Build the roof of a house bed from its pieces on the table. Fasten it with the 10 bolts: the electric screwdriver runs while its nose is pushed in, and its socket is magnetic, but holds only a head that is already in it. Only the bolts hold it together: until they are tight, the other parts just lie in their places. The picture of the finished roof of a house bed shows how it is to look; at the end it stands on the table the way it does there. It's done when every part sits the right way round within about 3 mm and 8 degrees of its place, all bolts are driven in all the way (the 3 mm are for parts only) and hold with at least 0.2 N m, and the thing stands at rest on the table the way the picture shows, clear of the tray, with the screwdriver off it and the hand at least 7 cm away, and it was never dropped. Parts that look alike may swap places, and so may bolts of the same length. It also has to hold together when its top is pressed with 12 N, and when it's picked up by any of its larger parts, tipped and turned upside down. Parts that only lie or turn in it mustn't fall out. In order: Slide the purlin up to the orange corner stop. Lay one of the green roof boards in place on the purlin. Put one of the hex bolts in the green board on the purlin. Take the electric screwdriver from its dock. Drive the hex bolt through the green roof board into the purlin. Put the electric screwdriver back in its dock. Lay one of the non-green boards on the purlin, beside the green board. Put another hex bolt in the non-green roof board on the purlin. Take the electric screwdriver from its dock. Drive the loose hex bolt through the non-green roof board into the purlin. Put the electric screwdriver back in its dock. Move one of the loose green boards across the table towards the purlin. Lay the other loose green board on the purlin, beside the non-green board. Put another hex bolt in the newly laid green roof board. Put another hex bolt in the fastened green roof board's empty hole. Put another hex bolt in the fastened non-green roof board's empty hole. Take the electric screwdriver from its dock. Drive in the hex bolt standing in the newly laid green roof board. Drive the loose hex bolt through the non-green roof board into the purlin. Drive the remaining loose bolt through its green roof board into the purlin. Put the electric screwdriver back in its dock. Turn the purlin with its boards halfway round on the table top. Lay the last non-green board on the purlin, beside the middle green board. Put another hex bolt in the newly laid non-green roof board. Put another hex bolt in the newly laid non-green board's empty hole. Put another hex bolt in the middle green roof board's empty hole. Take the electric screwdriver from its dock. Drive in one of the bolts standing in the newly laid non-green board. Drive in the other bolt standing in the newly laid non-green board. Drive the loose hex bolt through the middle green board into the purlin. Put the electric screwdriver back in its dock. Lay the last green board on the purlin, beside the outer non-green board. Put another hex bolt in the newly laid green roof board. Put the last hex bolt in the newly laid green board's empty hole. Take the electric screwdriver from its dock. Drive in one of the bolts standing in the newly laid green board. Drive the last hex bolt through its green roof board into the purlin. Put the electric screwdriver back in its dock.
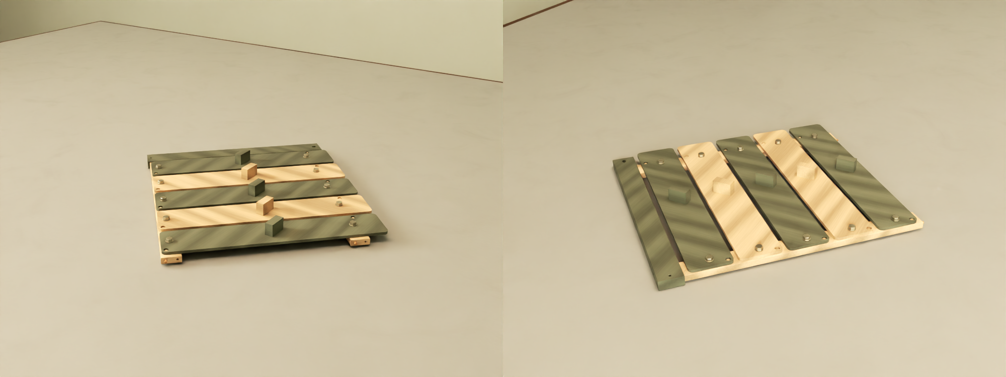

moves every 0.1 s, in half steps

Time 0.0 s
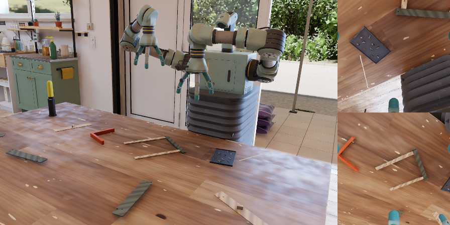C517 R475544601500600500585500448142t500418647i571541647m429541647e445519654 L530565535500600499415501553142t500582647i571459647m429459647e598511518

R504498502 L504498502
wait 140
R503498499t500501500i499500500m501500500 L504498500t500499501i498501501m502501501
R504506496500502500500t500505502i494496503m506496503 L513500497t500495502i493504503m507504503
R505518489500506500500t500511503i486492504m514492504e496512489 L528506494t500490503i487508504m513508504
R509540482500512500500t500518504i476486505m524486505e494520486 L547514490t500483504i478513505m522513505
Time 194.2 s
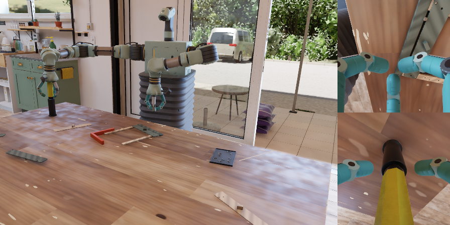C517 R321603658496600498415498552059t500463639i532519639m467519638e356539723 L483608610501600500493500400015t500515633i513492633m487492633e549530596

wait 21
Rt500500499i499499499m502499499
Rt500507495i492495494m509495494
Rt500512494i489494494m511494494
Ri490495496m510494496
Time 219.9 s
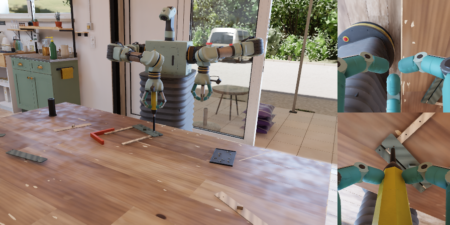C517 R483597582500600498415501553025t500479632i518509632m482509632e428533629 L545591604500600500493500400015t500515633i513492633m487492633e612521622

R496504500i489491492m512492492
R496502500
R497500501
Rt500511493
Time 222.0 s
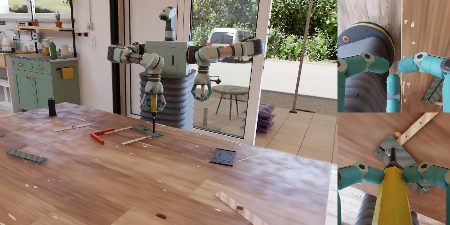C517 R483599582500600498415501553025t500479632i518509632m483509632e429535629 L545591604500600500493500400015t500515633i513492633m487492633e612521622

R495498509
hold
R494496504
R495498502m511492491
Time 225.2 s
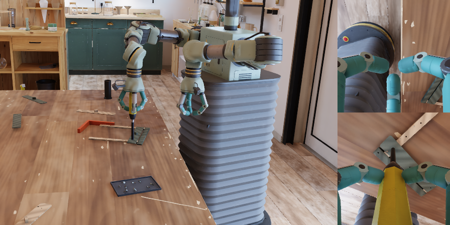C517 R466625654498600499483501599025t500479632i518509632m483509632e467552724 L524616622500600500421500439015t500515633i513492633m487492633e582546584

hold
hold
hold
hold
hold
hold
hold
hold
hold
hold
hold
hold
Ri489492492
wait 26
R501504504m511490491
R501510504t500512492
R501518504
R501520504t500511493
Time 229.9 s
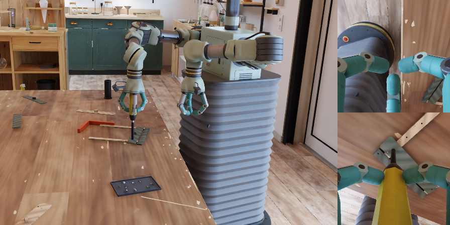C517 R466627654497600498483502599025t500479631i518510631m482509631e467553724 L524615622500600500421500439015t500515633i513492633m487492633e582546584

R500530504t500514492i480490486m519490486
hold
Ri480489485
hold
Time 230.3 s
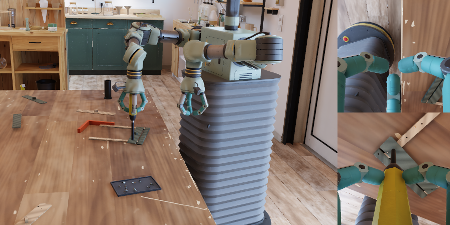C517 R466627654498600498483502599025t500479631i518510631m482509631e467553724 L524616622500600500421500439015t500515633i513492633m487492633e582546584

hold
hold
R500532506
hold
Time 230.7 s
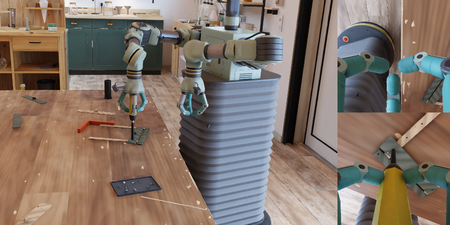C517 R466627654498600498483502599025t500479631i518510631m482509631e467553724 L524616622500600500421500439015t500515633i513492633m487492633e582546584

hold
hold
hold
hold
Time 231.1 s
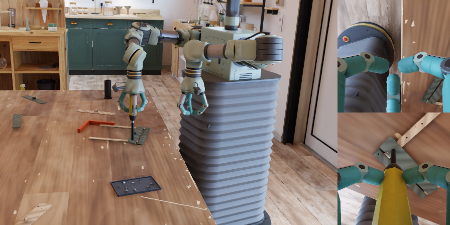C517 R466627654498600498483502599025t500479631i518510631m482509631e467554724 L524616622500600500421500439015t500515633i513492633m487492633e582546584

hold
hold
R500532506
R500534506
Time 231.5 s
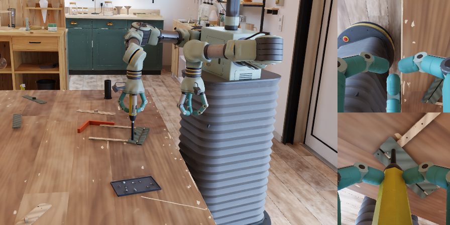C517 R466627654498600498483502599025t500479631i518510631m482509631e467554724 L524616622500600500421500439015t500515633i513492633m487492633e582546584

hold
hold
hold
hold
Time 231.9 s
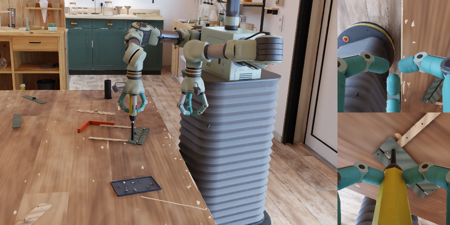C517 R466627654498600498483502599025t500479631i518510631m482509631e467554724 L524615622500600500421500439015t500515633i513492633m487492633e582546584

R500532506
hold
R500532506
hold
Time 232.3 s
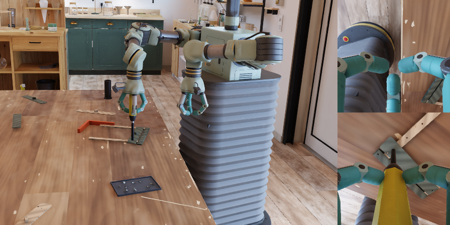C517 R466627654498600498483502599025t500479631i518510631m482509631e467554724 L524616622500600500421500439015t500515633i513492633m487492633e582546584

R500532506
hold
R500532506
hold
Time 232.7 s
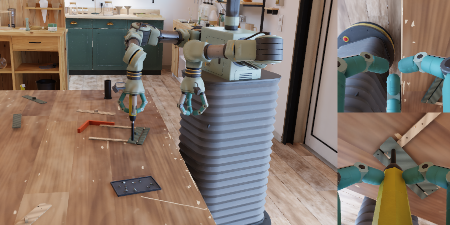C517 R466628654498600498483502599025t500479631i518510631m482509631e467554724 L524615622500600500421500439015t500515633i513492633m487492633e582546584

hold
hold
hold
R498532507
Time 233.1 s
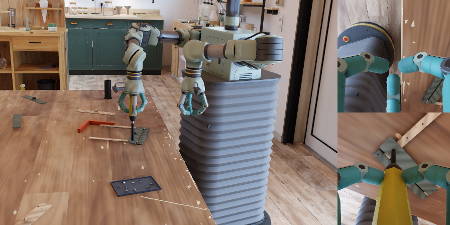C517 R466628654498600498483502598025t500479631i519509631m483510631e467554724 L524615622500600500421500439015t500515633i513492633m487492633e582546584

hold
R500534506
hold
hold
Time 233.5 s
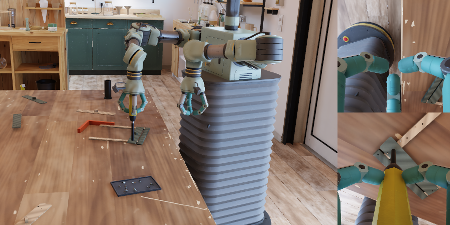C517 R466628654498600498483502599025t500479631i518509631m482510631e467554724 L524615622500600500421500439015t500515633i513492633m487492633e582546584

hold
hold
hold
hold
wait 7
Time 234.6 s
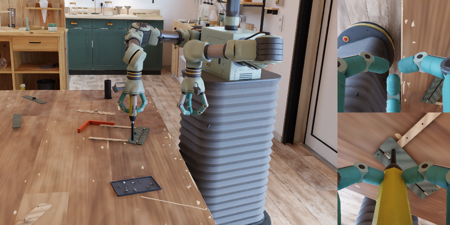C517 R466628654498600498483502599025t500479631i518509631m482510631e467554724 L524615622500600500421500439015t500515633i513492633m487492633e582546584

hold
hold
hold
hold
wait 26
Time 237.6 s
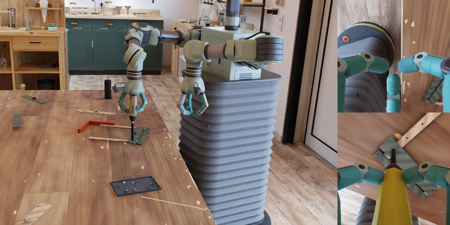C517 R466628654498600498483502599025t500479631i518509631m482510631e467554724 L524615622500600500421500439015t500515633i513492633m487492633e582546584

hold
hold
hold
hold
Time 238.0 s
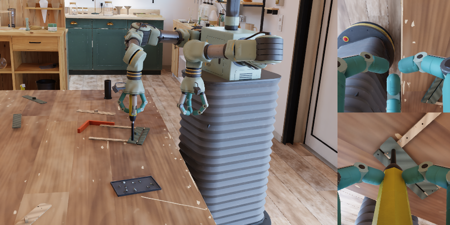C517 R466628654498600498483502599025t500479631i518509631m482510631e467554724 L524615622500600500421500439015t500515633i513492633m487492633e582546584

hold
R500526506t500513493i481491488m517490488
R500514506t500512494i482491489m516491489
R502504506t500511494i483492489m515491490
R502496506i484492490m515492490
R501492504t500511494m514492490
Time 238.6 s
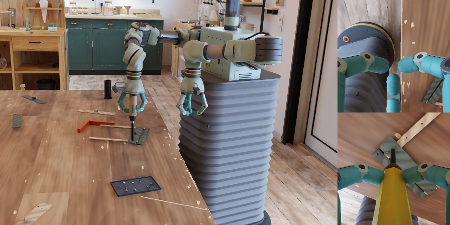C517 R466627654498600498483501599025t500479631i518509632m482510631e467553725 L524616622501600500421500439015t500515633i513492633m487492633e582546584

Rt500510495m514493491
Ri485493491
hold
hold
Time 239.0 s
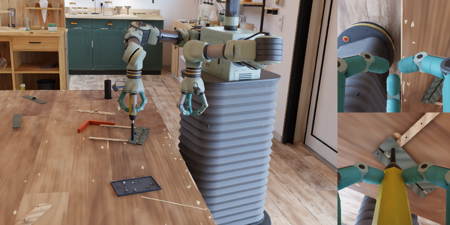C517 R466626654498600498483501599025t500479632i518509632m483510632e467553725 L524616622500600500421500439015t500515633i513492633m487492633e582546584

Rm513493491
hold
hold
hold
Ri486493491
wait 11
R500502506497500499500
R499502513492500497500
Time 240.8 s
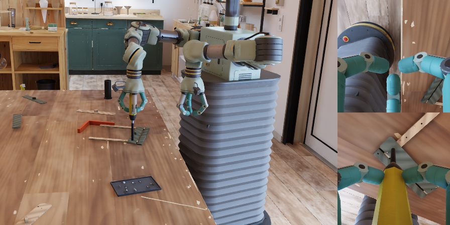C517 R466626654498600498483502599025t500479632i518509632m482510632e466553725 L524616622500600500421500439015t500515633i513492633m487492633e582546584

R494502522486500493500
R487504533477500490500
R485506543469500487500
R482508548464500484500
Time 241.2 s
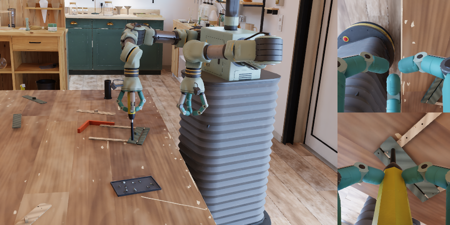C517 R464627658504599484483516597025t500479632i518509632m482509632e460556738 L524616622500600500421500439015t500515633i513492633m487492633e582546584

R482510548463500482500
R483514543466500484500
R487512537471500486500
R491508525478500489500
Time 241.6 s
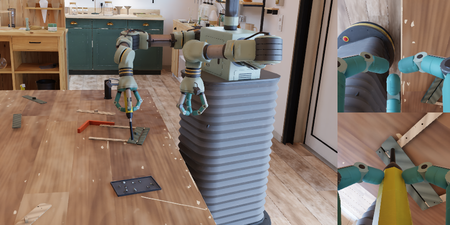C517 R461629665513592462486540591025t500479632i518509632m482509632e454566758 L524616622500600500421500439015t500515633i513492633m487492633e582546584

R495500515489500494500
R498490507
R503482501i487492490
R505478496506500504500
